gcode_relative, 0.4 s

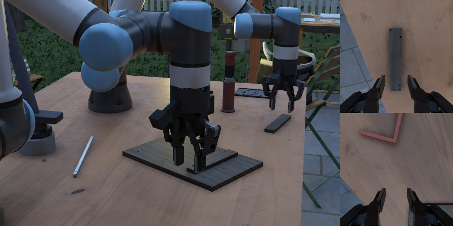R 488 -301 911, 0 0 -100, -87 50 0, 46. L 634 402 821, -1 0 -100, -96 27 1, 48. Camera 687 -1263 1324, -23 92 -31, 97 24 0

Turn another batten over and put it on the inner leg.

T2 G91 G1 X3.2 Y9.4 Z-28.0
